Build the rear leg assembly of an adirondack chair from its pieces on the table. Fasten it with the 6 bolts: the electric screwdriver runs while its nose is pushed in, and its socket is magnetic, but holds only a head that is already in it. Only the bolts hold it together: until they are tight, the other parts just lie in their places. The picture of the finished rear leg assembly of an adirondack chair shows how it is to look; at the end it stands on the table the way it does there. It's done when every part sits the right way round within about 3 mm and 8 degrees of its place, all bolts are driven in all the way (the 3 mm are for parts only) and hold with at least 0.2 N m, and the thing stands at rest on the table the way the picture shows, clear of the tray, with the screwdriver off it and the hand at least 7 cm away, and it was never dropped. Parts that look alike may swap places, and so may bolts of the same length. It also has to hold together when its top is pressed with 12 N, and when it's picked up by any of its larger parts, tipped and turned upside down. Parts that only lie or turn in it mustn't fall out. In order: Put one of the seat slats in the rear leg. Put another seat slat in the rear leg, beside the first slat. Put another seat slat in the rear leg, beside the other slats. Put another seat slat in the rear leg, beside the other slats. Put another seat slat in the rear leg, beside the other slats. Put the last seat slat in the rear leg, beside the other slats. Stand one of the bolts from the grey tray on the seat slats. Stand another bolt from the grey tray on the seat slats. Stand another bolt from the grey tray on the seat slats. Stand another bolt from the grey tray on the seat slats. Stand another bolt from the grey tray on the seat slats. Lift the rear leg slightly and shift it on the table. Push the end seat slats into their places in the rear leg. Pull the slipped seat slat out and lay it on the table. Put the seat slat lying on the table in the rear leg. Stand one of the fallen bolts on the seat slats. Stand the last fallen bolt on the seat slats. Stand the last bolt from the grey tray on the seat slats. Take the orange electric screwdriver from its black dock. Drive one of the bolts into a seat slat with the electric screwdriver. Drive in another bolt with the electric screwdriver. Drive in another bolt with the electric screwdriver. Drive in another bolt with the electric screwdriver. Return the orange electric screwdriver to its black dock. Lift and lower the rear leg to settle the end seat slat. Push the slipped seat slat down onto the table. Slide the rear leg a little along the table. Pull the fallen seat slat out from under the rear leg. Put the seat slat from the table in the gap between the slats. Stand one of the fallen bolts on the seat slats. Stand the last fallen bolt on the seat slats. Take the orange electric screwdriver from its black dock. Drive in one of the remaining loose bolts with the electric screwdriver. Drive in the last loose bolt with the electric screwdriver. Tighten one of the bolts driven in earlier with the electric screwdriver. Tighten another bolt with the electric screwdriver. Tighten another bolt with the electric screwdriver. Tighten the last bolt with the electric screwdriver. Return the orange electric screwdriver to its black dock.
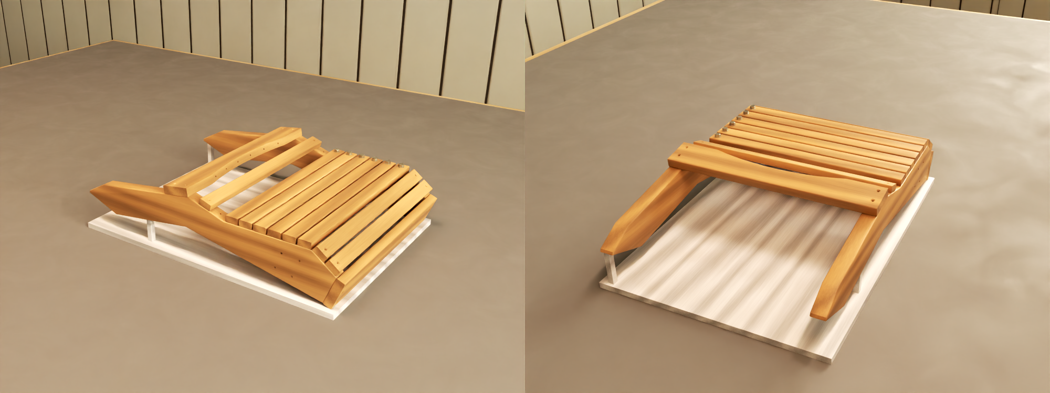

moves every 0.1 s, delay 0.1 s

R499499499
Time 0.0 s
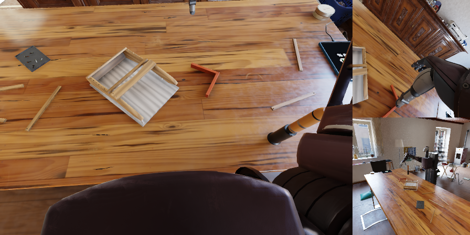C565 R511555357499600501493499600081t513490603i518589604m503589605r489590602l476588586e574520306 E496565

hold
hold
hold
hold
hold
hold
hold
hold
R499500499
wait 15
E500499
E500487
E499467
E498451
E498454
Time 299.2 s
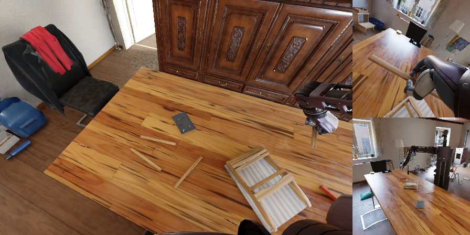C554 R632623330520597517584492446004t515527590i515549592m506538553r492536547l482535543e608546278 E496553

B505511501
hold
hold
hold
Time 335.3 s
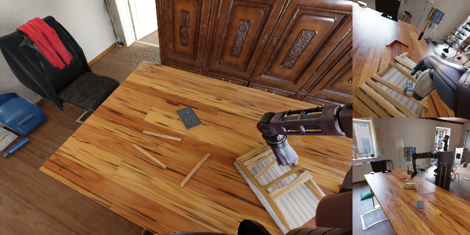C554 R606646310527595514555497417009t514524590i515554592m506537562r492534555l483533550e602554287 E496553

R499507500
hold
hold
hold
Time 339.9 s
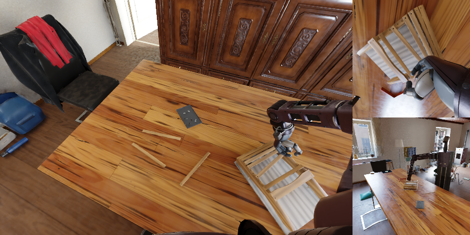C554 R615639308561532427490594533009t514524590i515554592m506537562r492534555l483533550e601557287 E496553

R495505509526547480500
R497506511525547481500e499501502
R498506512525547481500
R499505514524545481500
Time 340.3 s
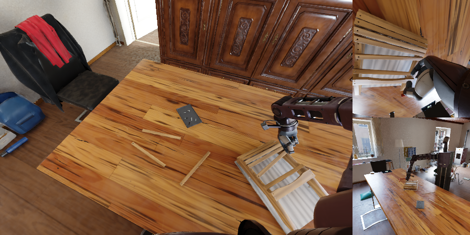C554 R612640311519549415542574552009t514524590i515554592m506537562r492534555l483533550e600556288 E496553

R500503515523545481500
R502504515523545482500
R504503516522544483500e498501501
R506503515522543484500
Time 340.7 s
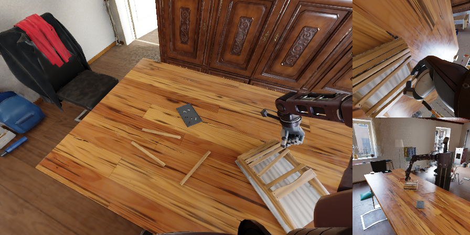C554 R611642318487573433584544532009t514524590i515554592m506537562r492534555l483533550e600556288 E496553

R506502515521542484500
R508501514520540485500
R509499513518539486500
R509499512517537487500
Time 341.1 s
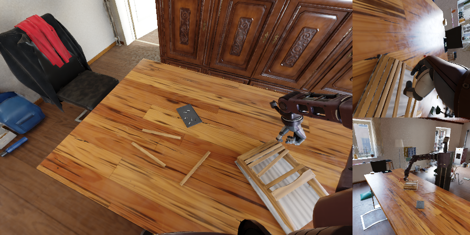C554 R613645325475591467597522489009t514524590i515554592m506537562r492534555l483533550e600558288 E496553

R509498510516535487500e498500502
R510498509515533488500
R510497507514531489500
R509497506513528490500
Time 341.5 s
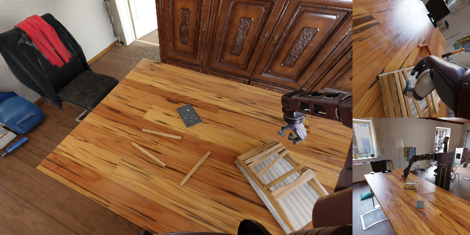C554 R618645331482598498585514449009t514524590i515554592m506537562r492534555l483533550e599558289 E496553

R508497505512526491500
R507497504511524492500
R506497503509521493500
R506497502508518494500
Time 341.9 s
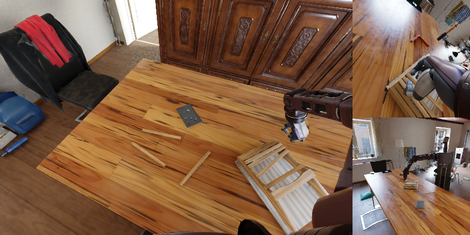C554 R622644334497599517564515425009t514524590i515554592m506537562r492534555l483533550e599559289 E496553

R505497501507516495500
R504497501506513496500
R503498500504510496500
R501498500503507497500
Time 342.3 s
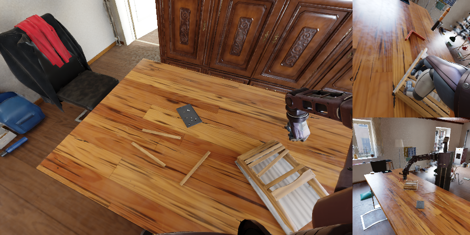C554 R624644335507597525549519415009t514524590i515554592m506537562r492534555l483533550e599559289 E496553

hold
hold
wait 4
R499503499t499490502i499511500
R499511499t498483506i498521507
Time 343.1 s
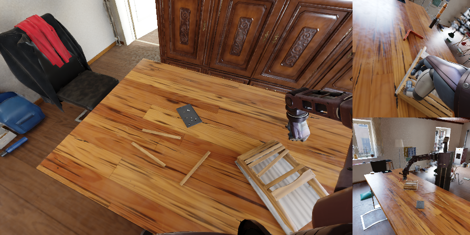C554 R625643335510596527545519413009t514524590i515554592m506537562r492534555l483533550e599559289 E496553

R499514499t499481511i498526513
Rt499480512i499518512
R498502500t502485508
Rt500491503i501502501
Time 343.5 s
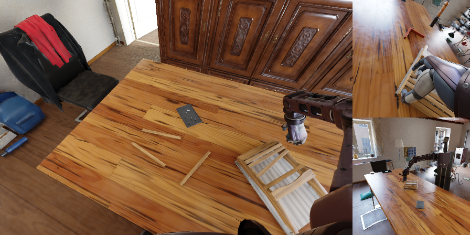C554 R625648335510596526545519413042t513504601i512581604m506537562r492534555l483533550e598562290 E496553

R499499499i500501500
Rt499499500
Rt499499500
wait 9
R499501499
R499504500
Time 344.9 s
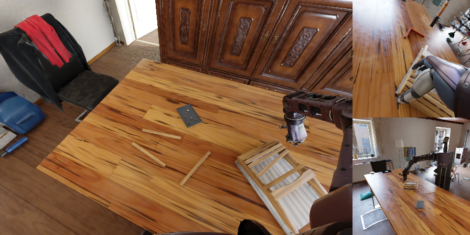C554 R625648335510596527545519413053t512495604i512583605m506537562r492534555l483533550e598563290 E496553

R499511500501501500500
R499518499
R499519498
R498516498
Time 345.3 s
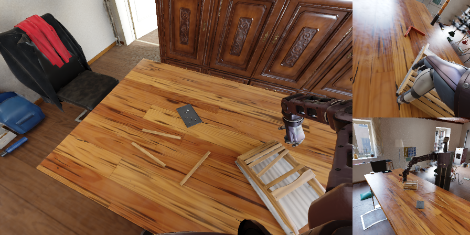C554 R625652336510596527544520413053t512495604i512583605m506537562r492534555l483533550e596566291 E496553

R498512499
R498510499
R500507499
R500504499
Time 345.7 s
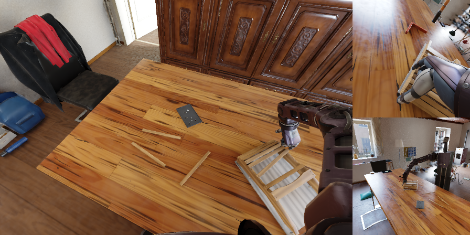C554 R625657335510596527544520413053t512495604i512583605m506537562r492534555l483533550e593571292 E496553

hold
hold
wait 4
R498499499
hold
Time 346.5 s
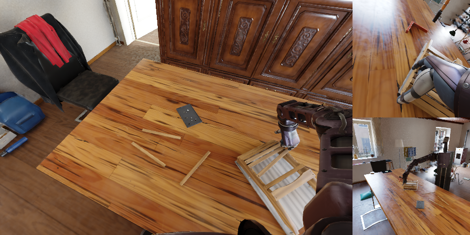C554 R625659335510596527545520413053t512495604i512583605m506537562r492534555l483533550e593572292 E496553

R497499498
R497499498
R497499498
hold
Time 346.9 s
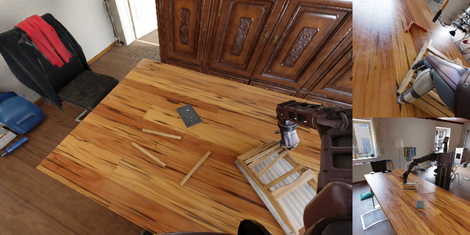C554 R624659335510596527544520413053t512495604i512583605m506537562r492534555l483533550e593571292 E496553

R498498499
hold
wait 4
R500498499
R501495499
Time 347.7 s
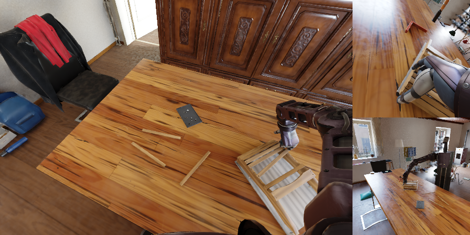C554 R624658335510596527544520413053t512495604i512583605m506537562r492534555l483533550e593571292 E496553

R501490499
R499487499
R497486497500500499500t500502500i500499500
R493489494499500499500t501507497i500491494
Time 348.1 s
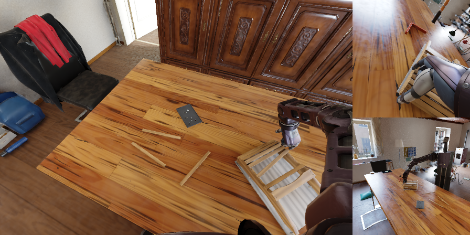C554 R624656335510596527545520413053t512495604i512583605m506537562r492534555l483533550e595569291 E496553

R486496490497500499500t500511492i500487487e502489501
R483501488497500498500t500512487i500489487e492483512
R488500490497501498500t500510488i501492491e488483515
R495498494t500508493i500497497
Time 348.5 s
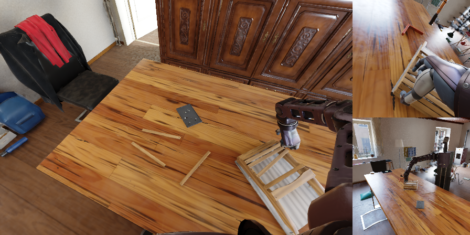C554 R620654332512596525545517412035t513506598i513570594m506537562r492534555l483533550e595563292 E496553

Rt500502497i501497499
Rt500502499
Rt500506499i501494499m500499499r500500499l500500499
R499499499t500511498i501489497m500500497r500500497l500500498
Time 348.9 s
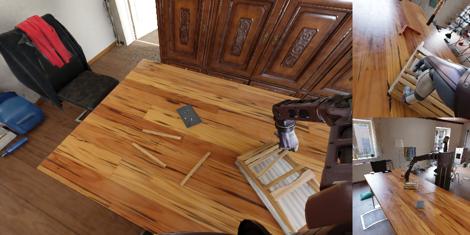C554 R619655331513596523544515412027t513512590i513566591m506537562r492534555l483533550e594562294 E496553

Rt501514497i502487496
Rt501511498i501490497m500500497l500500498
Rt500493502i499508503m499500503r500500502l500500502
Rr500500502l500500502
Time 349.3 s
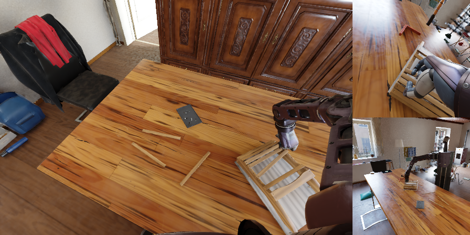C554 R619655331513596523544515412008t514525588i515553588m506537559r492534553l483533548e594562294 E496553

Ri498511503r500500503
Rt500495500m500500501
hold
hold
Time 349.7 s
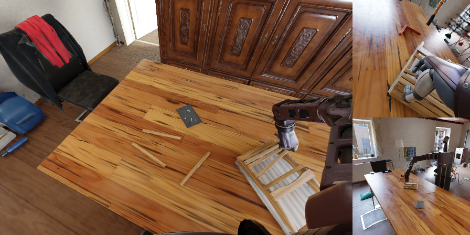C554 R619655331513596523544515412024t513515590i513565592m505537562r492534556l483533550e594562294 E496553

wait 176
R499498499
R499492499e499492501
R499483499e499484501
R499476500e499478501
R499477499e499479500
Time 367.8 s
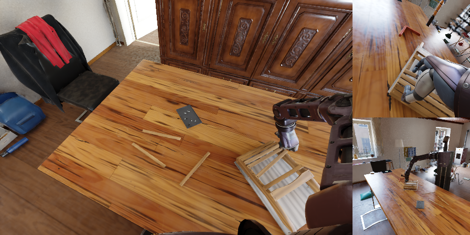C554 R619654331513596523544515412024t514514590i513565592m505537562r492534556l483533550e593561294 E496553

R499482499
hold
hold
hold
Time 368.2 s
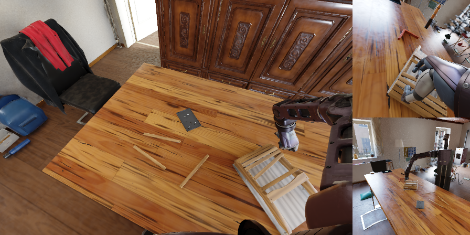C554 R619654331513596523544515412024t514514590i513565592m505537562r492534556l483533550e594561294 E496553

hold
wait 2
B500500499
B500500492
B501500480
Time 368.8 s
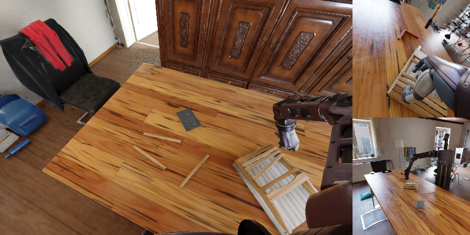C554 R619653331513596523544515412024t514514590i513565592m505537562r492534556l483533550e594561294 E496553

B502500466
R500499498 B502500453
B503500443
B503500434
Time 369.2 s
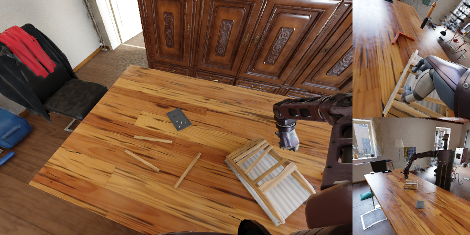C554 R619653330513596523544515412024t514514590i513565592m505537562r492534556l483533550e592561296 E496553

B504500427
B503500423
B504500420
B504500419
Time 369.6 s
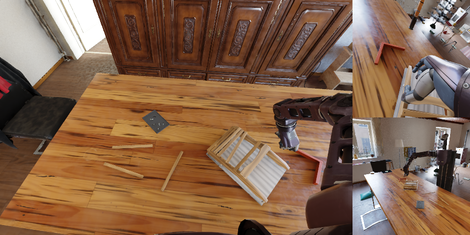C554 R619653330513596523544515412024t514514590i513565592m505537562r492534556l483533550e592560296 E496553

B504500422
B503500426
B503500433
B503500442
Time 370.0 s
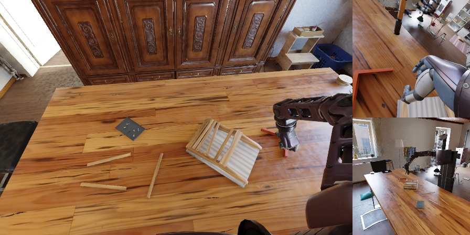C554 R619653330513596523544515412024t514514590i513565592m505537562r492534556l483533550e592560296 E496553

B502500452
B502500464
B501500477
hold
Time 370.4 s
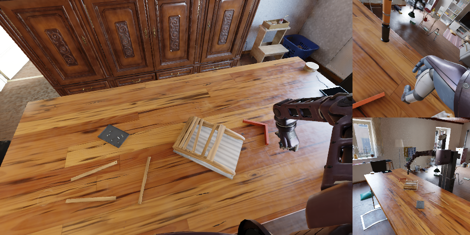C554 R619653331513596523544515412024t514514590i513565592m505537562r492534556l483533550e593560295 E496553

hold
hold
hold
hold
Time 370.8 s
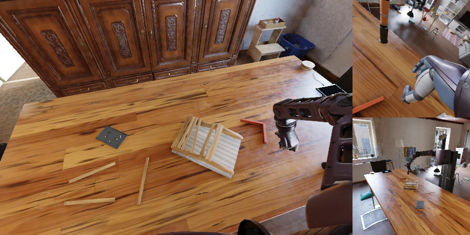C554 R619653331513596523544515412024t514514590i513565592m505537562r492534556l483533550e594560294 E496553

R499499499
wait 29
Rt499492505i499511507
R498499500t499488511i499517513
R495500502500498500500t499483513i500515512
R492500503500496500500t502487509
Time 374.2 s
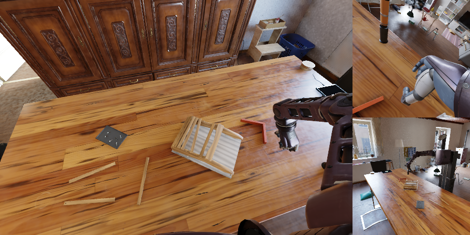C554 R619653331513596523544515412035t513508595i512575599m505537562r492534556l483533550e594560294 E496553

Rt501493504i501502502
Rt500498501
Rt499499500i500501500
Rt499499500
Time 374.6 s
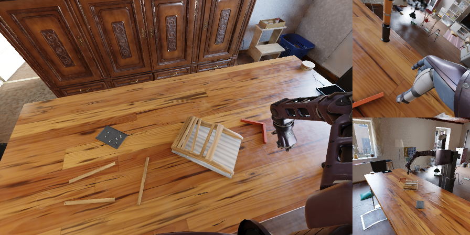C554 R617654332512596523547515413052t514496604i513584605m505537562r492534556l483533550e593560295 E496553

R499499499
hold
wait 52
R496499500500497500500
R491499503500494501500
